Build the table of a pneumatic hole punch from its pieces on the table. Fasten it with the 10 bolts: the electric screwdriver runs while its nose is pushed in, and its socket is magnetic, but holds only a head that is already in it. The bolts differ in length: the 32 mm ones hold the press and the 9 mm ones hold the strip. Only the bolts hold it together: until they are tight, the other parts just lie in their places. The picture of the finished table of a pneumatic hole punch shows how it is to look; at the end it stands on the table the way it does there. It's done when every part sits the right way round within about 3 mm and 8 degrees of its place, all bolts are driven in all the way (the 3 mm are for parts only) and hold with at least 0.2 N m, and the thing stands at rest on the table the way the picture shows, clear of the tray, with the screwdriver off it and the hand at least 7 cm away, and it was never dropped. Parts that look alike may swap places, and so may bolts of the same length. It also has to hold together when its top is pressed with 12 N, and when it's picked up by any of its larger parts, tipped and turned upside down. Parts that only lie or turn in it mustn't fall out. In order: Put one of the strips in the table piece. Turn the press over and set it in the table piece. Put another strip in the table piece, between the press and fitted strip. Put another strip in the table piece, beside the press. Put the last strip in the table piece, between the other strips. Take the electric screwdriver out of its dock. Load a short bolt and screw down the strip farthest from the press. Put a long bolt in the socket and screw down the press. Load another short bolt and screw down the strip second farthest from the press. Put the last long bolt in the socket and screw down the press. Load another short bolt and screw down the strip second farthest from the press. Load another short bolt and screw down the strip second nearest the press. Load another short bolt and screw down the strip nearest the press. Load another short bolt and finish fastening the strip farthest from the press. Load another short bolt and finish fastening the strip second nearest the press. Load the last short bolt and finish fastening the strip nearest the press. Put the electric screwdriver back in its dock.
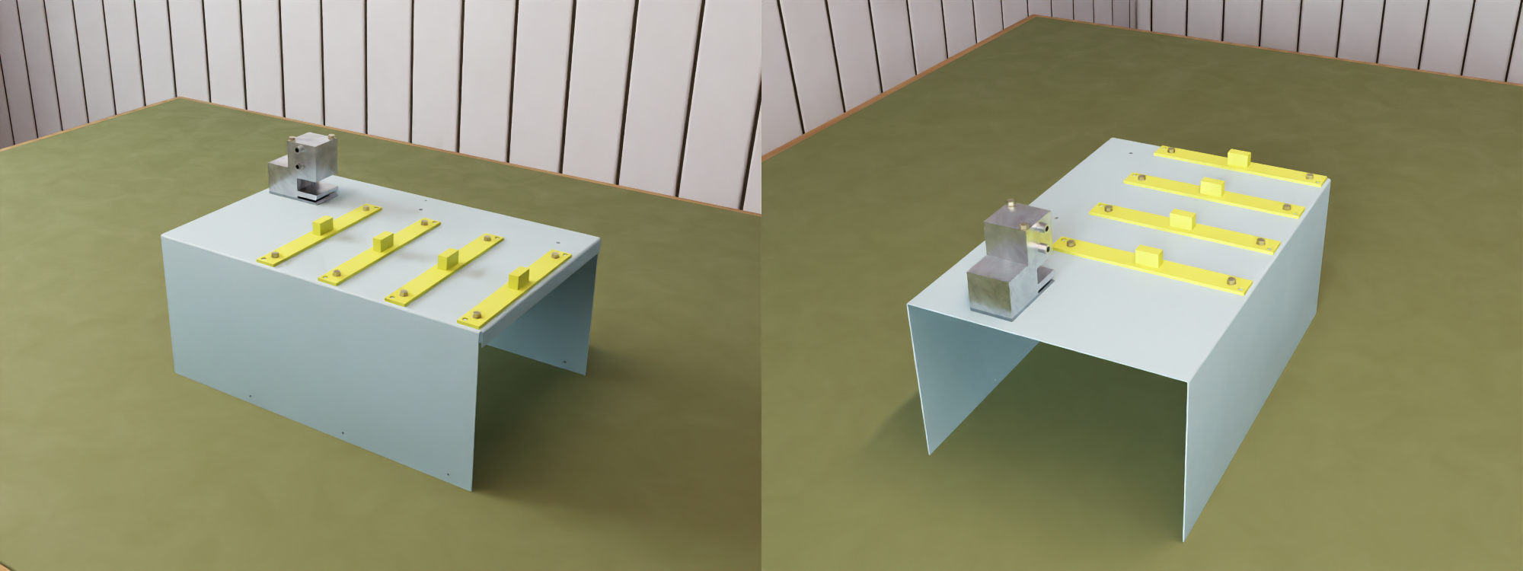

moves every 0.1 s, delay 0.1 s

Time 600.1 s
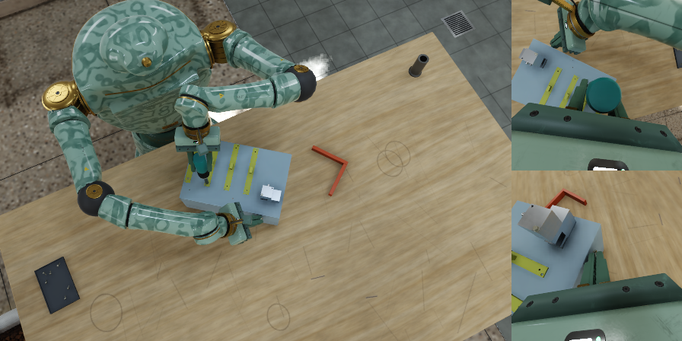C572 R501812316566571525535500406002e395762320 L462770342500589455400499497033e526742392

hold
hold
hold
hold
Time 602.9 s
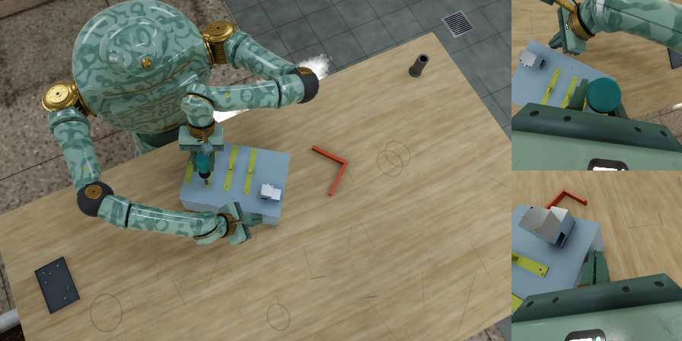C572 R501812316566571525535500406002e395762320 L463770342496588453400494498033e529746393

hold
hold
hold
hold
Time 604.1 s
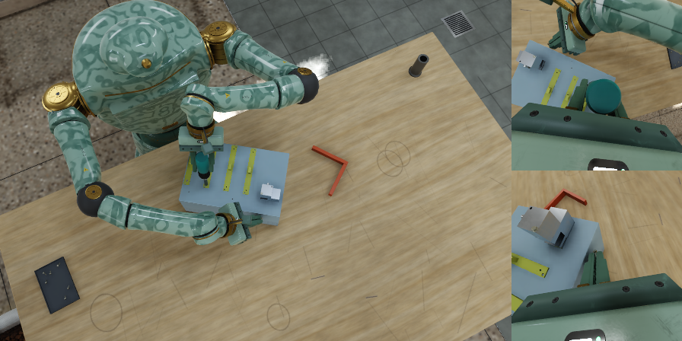C572 R501812316566571525535500406002e395762320 L463770342496588453400494498033e529746393

hold
hold
L500499501
L500501501
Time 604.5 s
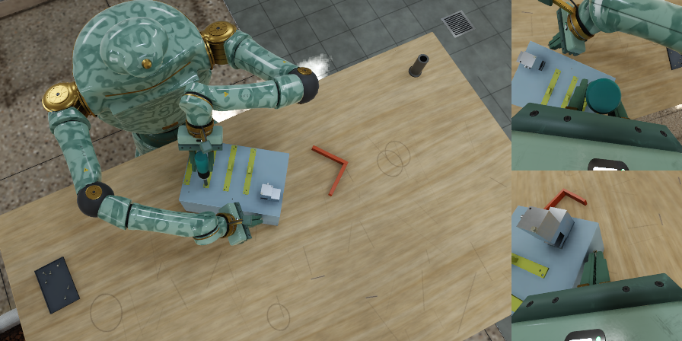C572 R501812316566571525535500406002e395762320 L462770342496587451400495498033e529746393

L499504501
L499506501
L500507500502500500500
L500507498503501500500
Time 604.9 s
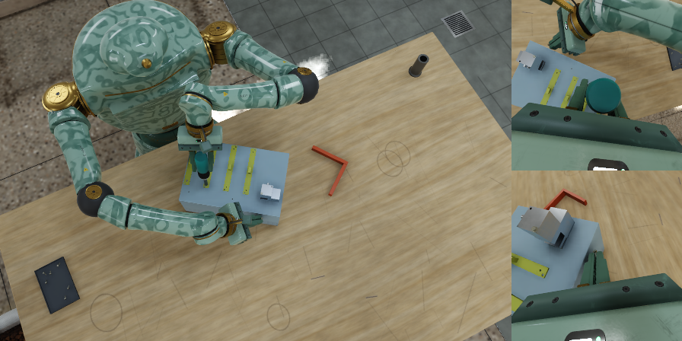C572 R501812316566571525535500406002e395762320 L462771342497587451400495497033e529746393

L499507498503501499500
L497508498503502498500
L497507500501502497500
L498507501500502498500
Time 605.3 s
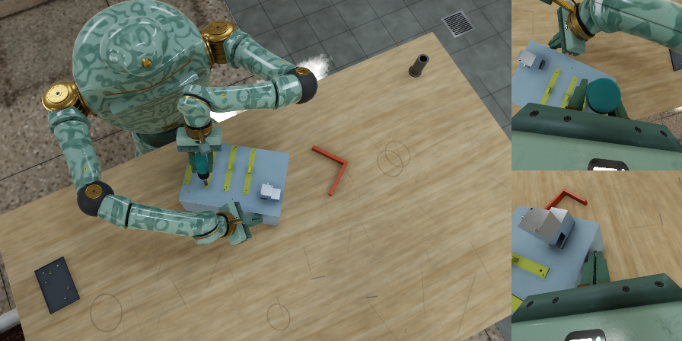C572 R501812316566571525535500406002e395762320 L462771342498588452400496496033e528745392

L500507502499502500500
L502507502499502501500
L504507501501502502500
L504507499502502503500
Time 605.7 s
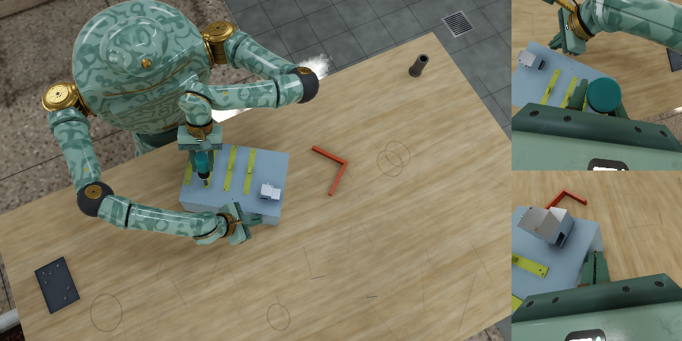C572 R501812316566571525535500406002e395762320 L462771343497586449400495497033e529746393

L503507498504501502500
L502508496505501501500
L500507494505502500500
L498507494504502499500
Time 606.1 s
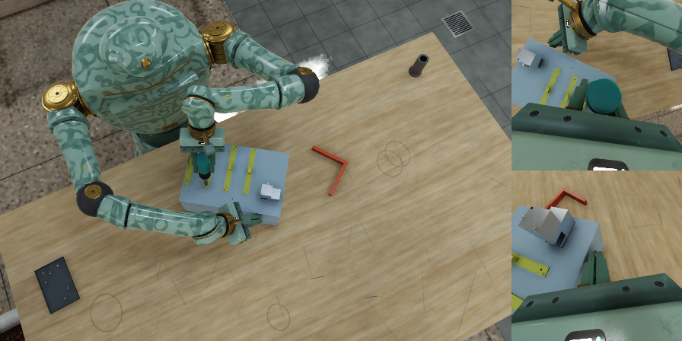C572 R501812316566571525535500406002e395762320 L463771342496589454400493496033e529747393

L497507495503502497500
L496506496502502496500
L497506499501502497500
L498507501499502498500
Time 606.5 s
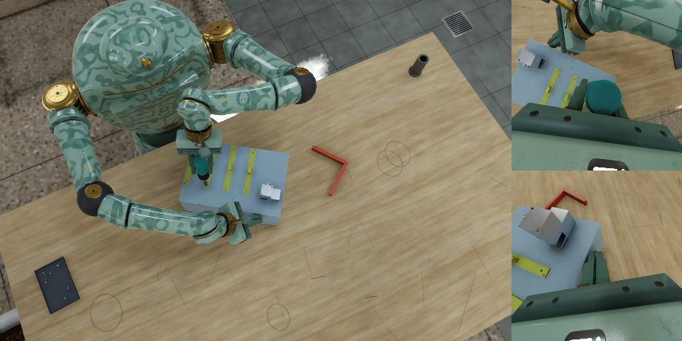C572 R501812316566571525535500406002e395762320 L462771341498589455400496497033e527745392

L499506502498500499500
L500506500499500500500
L502506499500501502500
L503506498501500503500
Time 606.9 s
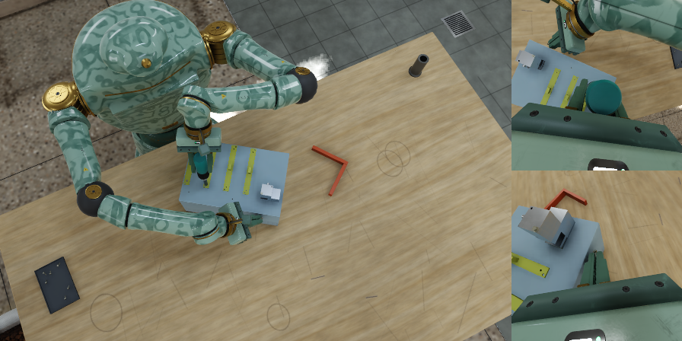C572 R501812316566571525535500406002e395762320 L462772342497588453400496498033e528745392

L503507496503500503500
L501506494505500501500
L499506493505500500500
L498506493505500498500
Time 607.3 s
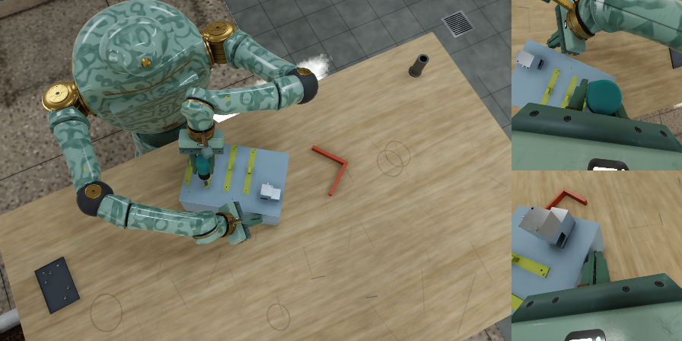C572 R501812316566571525535500406002e395762320 L462772341496589455400494498033e529746392

L497506495505500497500
L497507498503500497500
L497507501501501497500
L498506502500501497500
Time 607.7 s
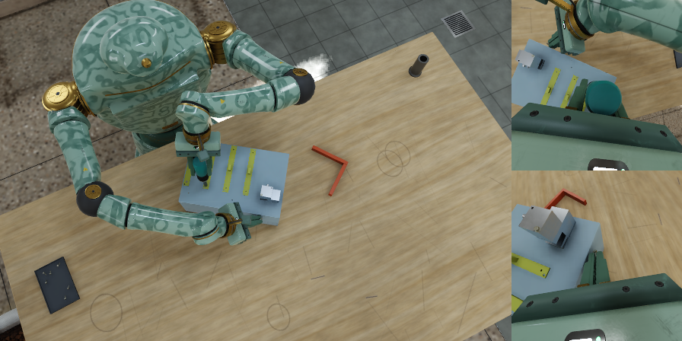C572 R501812316566571525535500406002e395762320 L461771340498590456400497498033e526744391

L499506501499500498500
L500505501499500499500
L502505499500500501500e502509499
L503505496502500501500
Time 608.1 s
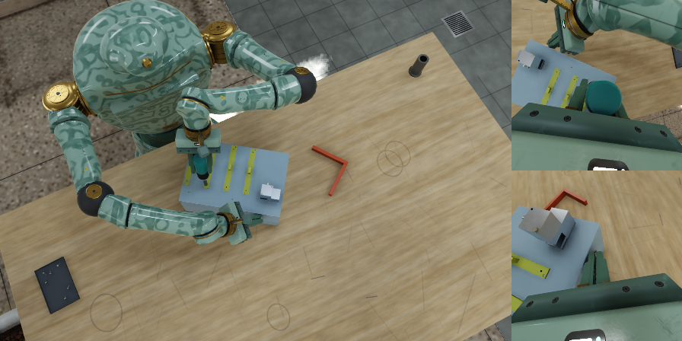C572 R501812316566571525535500406002e395762320 L462772341497589454400496498033e527745392

L502505495503500501500
L500505494504500500500
L499505493505501499500
L498506494505500498500
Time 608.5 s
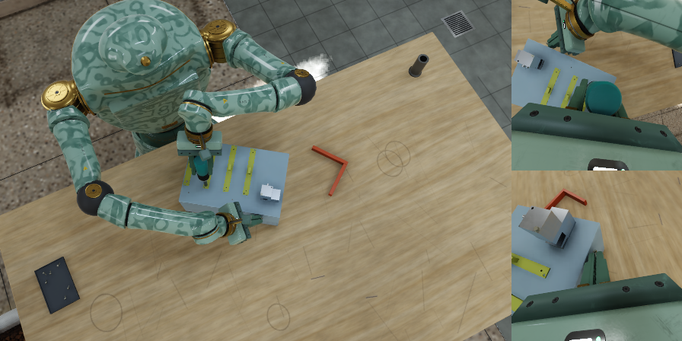C572 R501812316566571524535500406002e395762320 L462772340497590457400496498033e527746391

L497506497504500496500
L496506499503500495500
L496506500501501496500
L497506501500501497500
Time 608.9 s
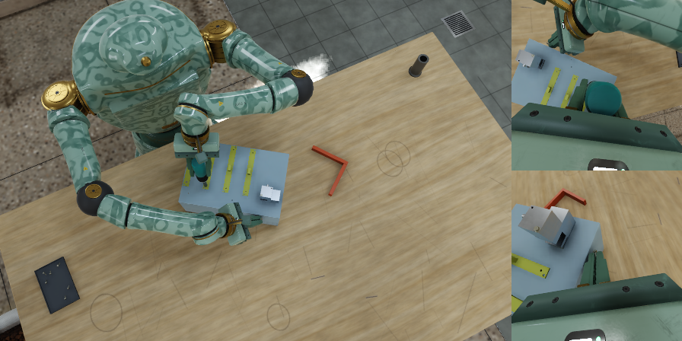C572 R501812316566571524535500406002e395762320 L461771340499591458400498498033e525744390

L498506501
L499505499501500498500
L499503498
L499501498
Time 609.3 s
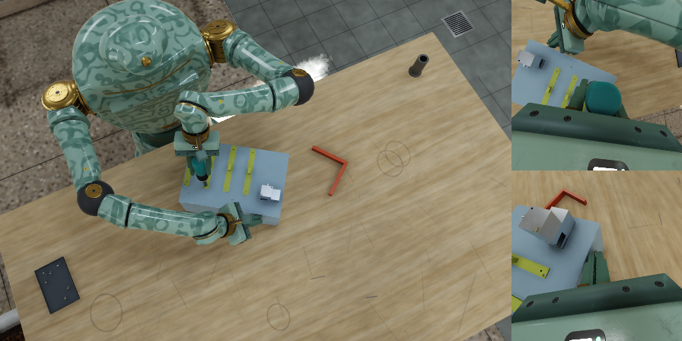C572 R501812316566571525535500406002e395762320 L461771340499590457400498498033e525744390

L499499498
L499498498
hold
hold
